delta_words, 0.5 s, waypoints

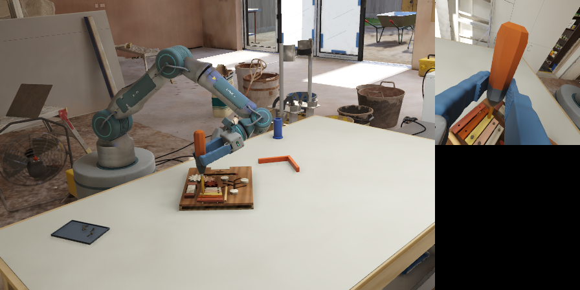R -91 551 1438, -86 33 -39, -41 0 91, 33. Base. Camera 713, -2 34 94, 100 5 0

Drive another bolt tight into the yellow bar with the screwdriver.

R down 2 tipaway 0 close 14
